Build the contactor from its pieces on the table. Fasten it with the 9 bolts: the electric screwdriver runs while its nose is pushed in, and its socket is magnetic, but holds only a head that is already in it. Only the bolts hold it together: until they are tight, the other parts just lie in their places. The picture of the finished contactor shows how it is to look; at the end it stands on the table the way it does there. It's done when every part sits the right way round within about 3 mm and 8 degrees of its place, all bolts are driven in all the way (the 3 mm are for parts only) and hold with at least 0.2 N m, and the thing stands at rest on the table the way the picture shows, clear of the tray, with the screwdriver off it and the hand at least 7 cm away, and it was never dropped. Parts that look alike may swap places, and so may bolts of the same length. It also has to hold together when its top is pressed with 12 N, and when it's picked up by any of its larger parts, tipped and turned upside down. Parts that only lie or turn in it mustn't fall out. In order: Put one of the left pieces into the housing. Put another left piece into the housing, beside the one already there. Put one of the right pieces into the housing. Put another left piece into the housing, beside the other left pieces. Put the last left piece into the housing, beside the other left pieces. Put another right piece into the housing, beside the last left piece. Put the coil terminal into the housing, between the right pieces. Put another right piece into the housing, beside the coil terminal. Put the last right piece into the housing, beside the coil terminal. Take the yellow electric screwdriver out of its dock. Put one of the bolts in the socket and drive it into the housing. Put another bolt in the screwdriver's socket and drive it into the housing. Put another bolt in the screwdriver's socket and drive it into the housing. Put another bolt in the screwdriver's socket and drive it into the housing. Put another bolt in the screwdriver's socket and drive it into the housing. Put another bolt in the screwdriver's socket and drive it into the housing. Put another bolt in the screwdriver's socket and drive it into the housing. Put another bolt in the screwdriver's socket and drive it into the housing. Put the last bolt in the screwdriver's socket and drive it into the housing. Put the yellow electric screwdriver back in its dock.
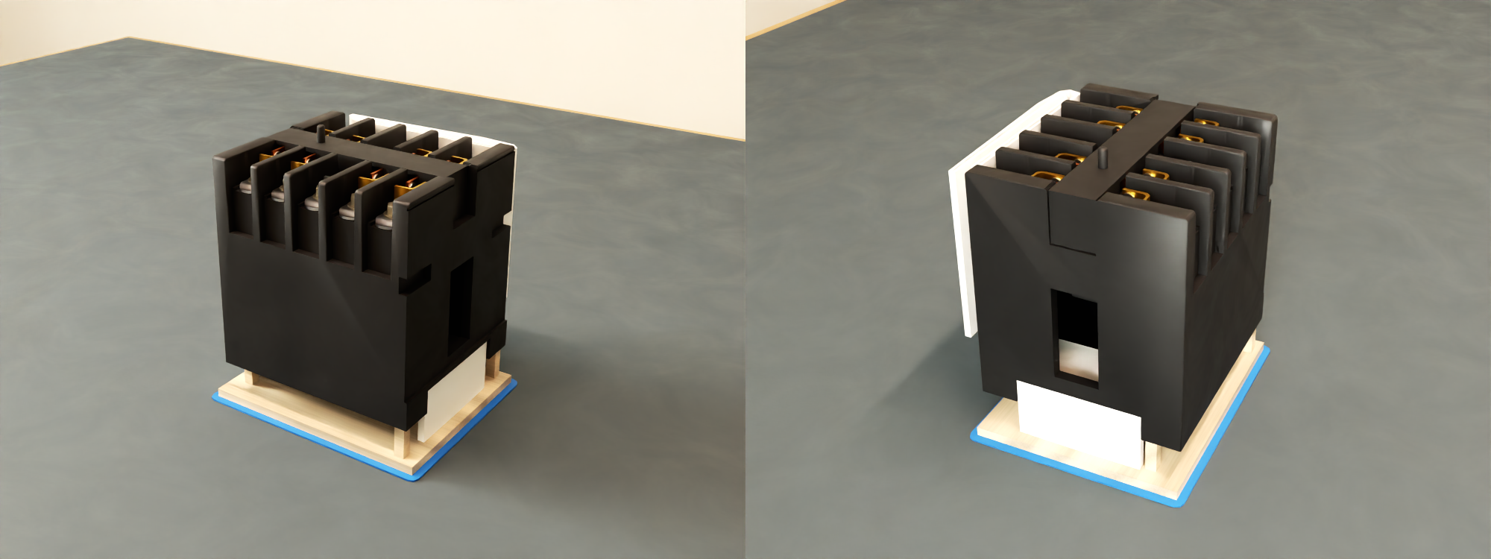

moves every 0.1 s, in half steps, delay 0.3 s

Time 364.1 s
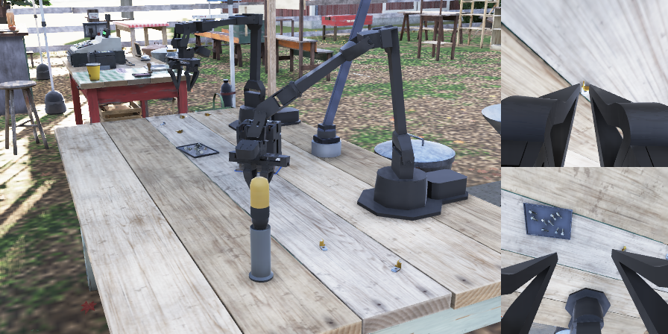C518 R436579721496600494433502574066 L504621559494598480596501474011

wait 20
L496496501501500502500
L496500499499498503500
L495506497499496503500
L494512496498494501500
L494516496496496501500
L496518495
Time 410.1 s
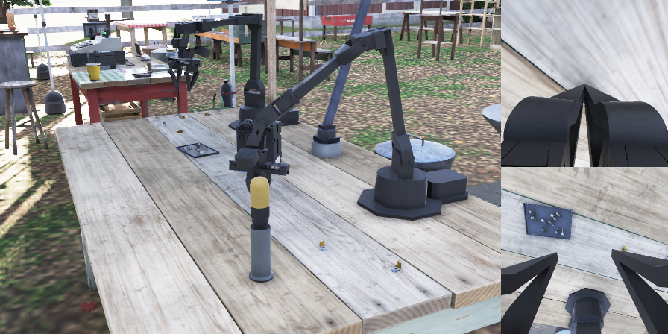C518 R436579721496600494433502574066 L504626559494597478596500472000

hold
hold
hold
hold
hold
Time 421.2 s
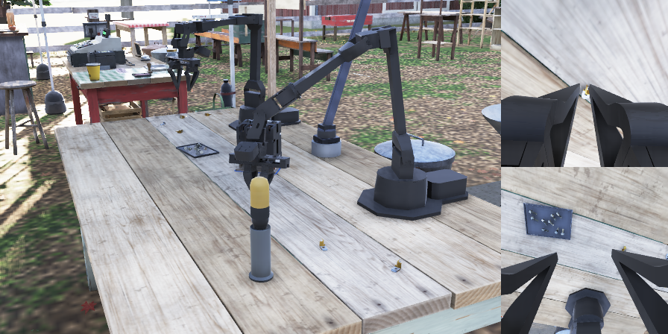C518 R436579721496600494433502574066 L505622560495598480596499471012

L506516485500522500500
L503520484500518500500
L500520487500512500500
L499516490
L497510492
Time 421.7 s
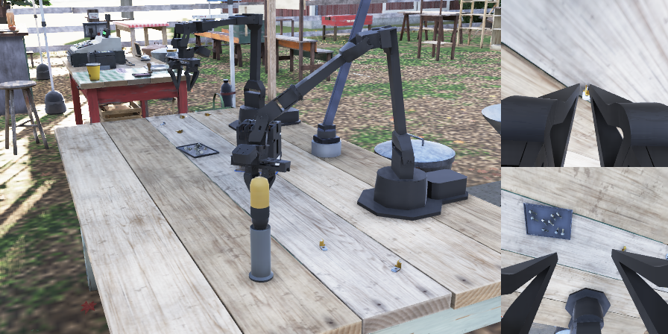C518 R436579721496600494433502574066 L505624558492598481592500460012

hold
hold
hold
hold
hold
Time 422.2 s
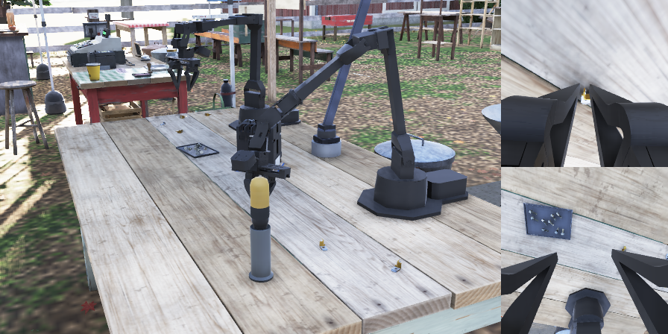C518 R436579721496600494433502574066 L505627558492598482591499458012

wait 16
L497494497499500503488
hold
hold
hold
hold
hold
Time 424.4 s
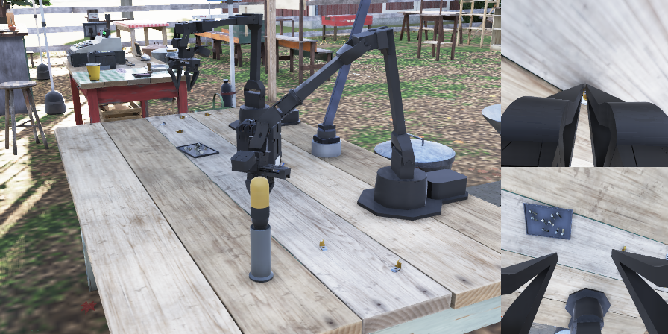C518 R436579720496600494433502574066 L505627557492598481591499457002

hold
hold
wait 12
L495492497
L495488497
L490472501500500506500
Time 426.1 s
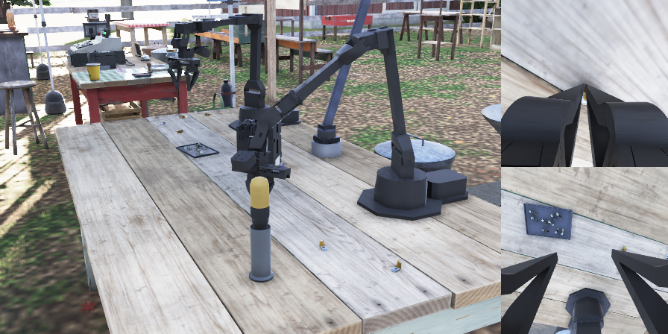C518 R436579720496600494433502574066 L505627557492598481590499457002

L487454506501494510500
L483434518503480516500
L479416537505458521500
L476410561509434527500
L477410582512414530500
L479414596515402531500
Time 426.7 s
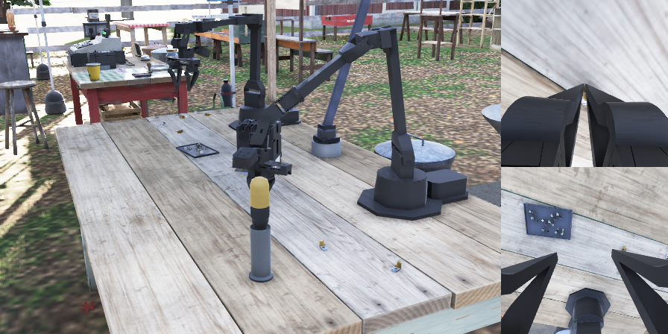C518 R436579720496600494433502574066 L505623559492598481594502467002

L479416602517396530500
L482418603518394528500
L486420604518394528500
L488426603517392526500
L492428606517392526500
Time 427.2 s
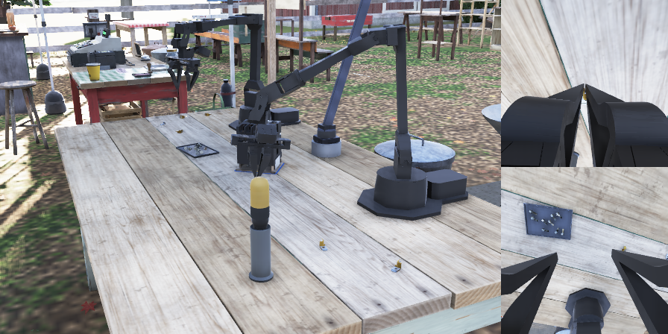C518 R436579720496600494433502574066 L504611575489598482592516535002

L490424609517392526500
L491424611518394523500
L492424615518394523500
L495424616520392523500
L497424623520392523500
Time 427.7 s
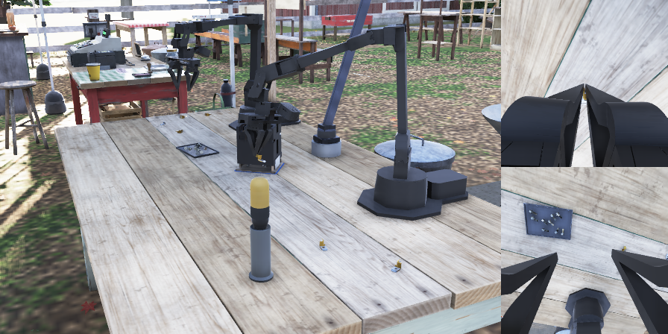C518 R436579720496600494433502574066 L503600595488598483538520590002

L500422626520392523500
L504424630520392521500
L508430630519392519500
L515444632518392517500
L521460632515394514500
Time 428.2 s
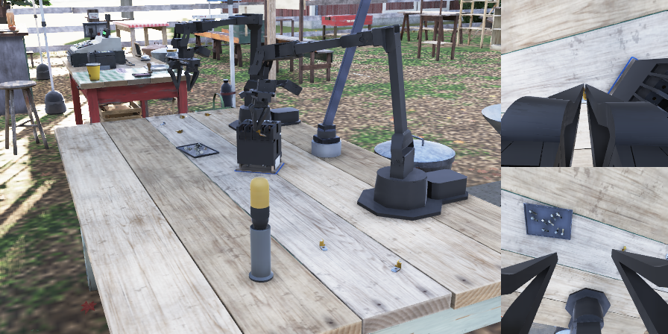C518 R436579720496600494433502574066 L503588617487598485460509591002

L530480631510396511500
L533494622507406508500
L531502597503426508500
L525500568502450506500
L513494540501472504500
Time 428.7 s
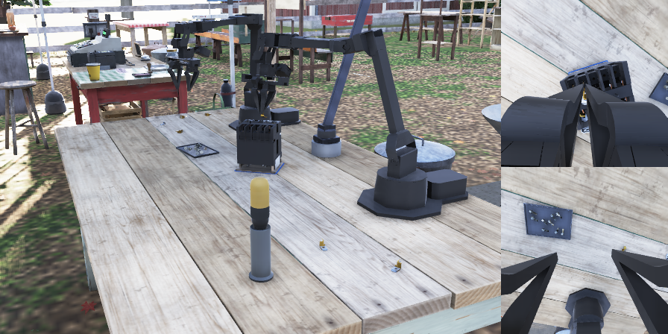C518 R436579720496600494433502574066 L508584642491598483408498539002

hold
hold
hold
hold
hold
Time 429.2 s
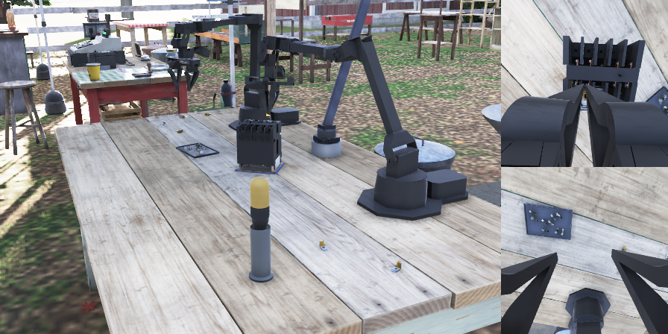C518 R436579720496600494433502574066 L511587650495598480402498517002

hold
hold
hold
hold
hold
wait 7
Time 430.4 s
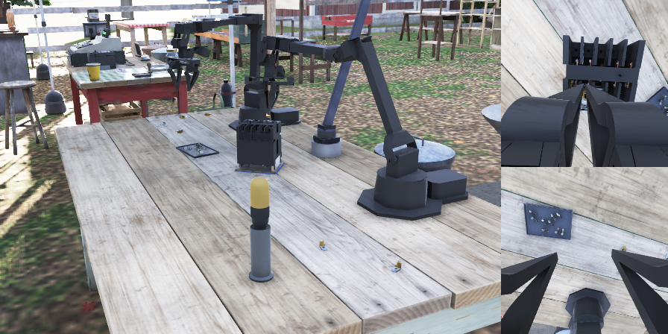C518 R436579720496600494433502574066 L511587650495598480402498517002

hold
hold
hold
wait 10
L497484505504498505500
L497488505499498504500
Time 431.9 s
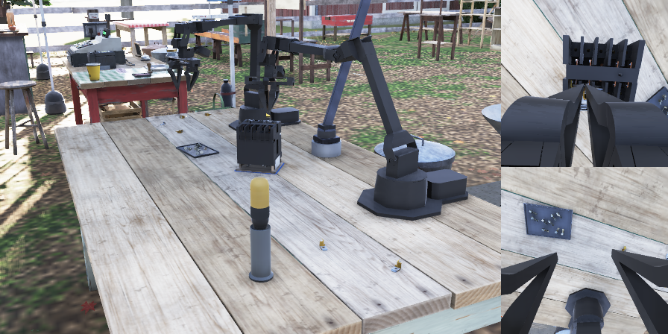C518 R436579720496600494433502574066 L511586650495598480402498517002

L497496505497498505500
L499504504495498504500
L499506504
L499508504499500504500
L499508503
L501510502
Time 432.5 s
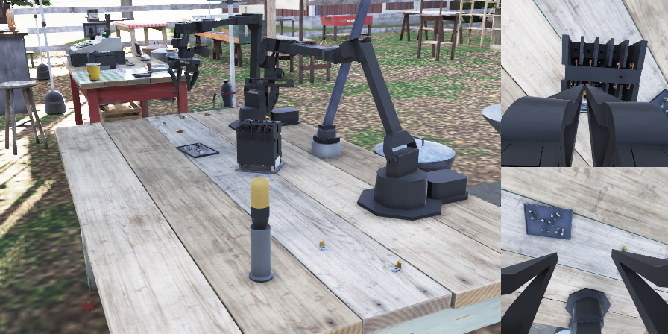C518 R436579720496600494433502574066 L511588650494597477401498516002

L501508502
L501504502
L501500504
hold
hold
